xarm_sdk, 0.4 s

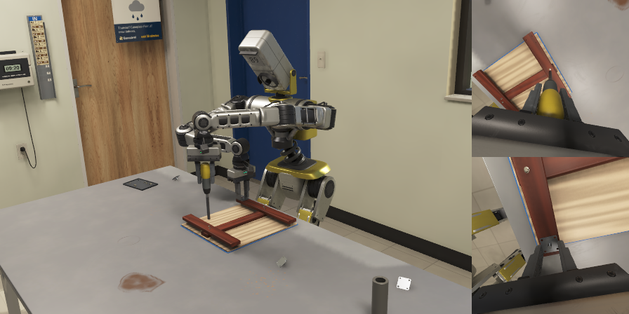R 305 -4 807, -1 0 -100, 98 -18 -1, 30. L 591 89 978, 1 1 -100, 58 -82 0, 34. Base. Camera 1685 1253 1529, -70 -65 -29, -67 74 -5
right.set_servo_cartesian([305.3, -3.9, 806.9, -179.7, 0.2, 79.8])
right.set_gripper_position(231)
left.set_servo_cartesian([591.1, 88.8, 977.5, -179.9, -1.0, 35.1])
left.set_gripper_position(266)
base.move(0.0, 0.0, 0.0)

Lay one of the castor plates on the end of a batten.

right.set_servo_cartesian([304.6, -6.0, 813.5, -179.7, 0.2, 79.8])
right.set_gripper_position(229)
left.set_servo_cartesian([590.7, 88.7, 978.6, -179.9, -1.0, 35.1])
left.set_gripper_position(189)
